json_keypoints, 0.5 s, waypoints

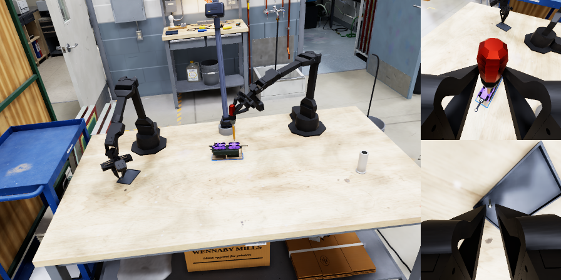R 376 -580 26, 0 0 -100, -46 89 0, 13. L 261 19 260, 27 -78 -57, -95 -33 0, 30. Camera 1719 -132 1003, -85 1 -52, 7 99 -9
{"right": {"points": [376.1, -580.3, 145.5, 383.6, -595.3, 25.5, 368.3, -565.6, 25.5]}, "left": {"points": [229.1, 112.9, 328.0, 237.6, 11.1, 260.0, 285.1, 27.6, 260.0]}}

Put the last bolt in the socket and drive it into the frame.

{"right": {"points": [376.6, -580.3, 141.5, 383.6, -595.3, 21.5, 368.2, -565.6, 21.6]}, "left": {"points": [228.9, 112.9, 327.8, 242.2, 12.7, 260.0, 280.5, 26.0, 260.0]}}
